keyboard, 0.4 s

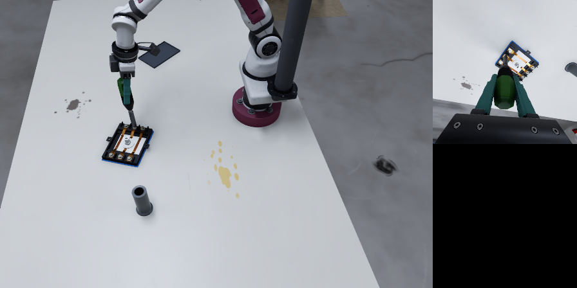R -268 734 765, -18 98 -7, 32 -1 -95, 34. Camera 1661, 0 78 62, 100 -1 0

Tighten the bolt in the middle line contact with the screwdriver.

> f4 x34
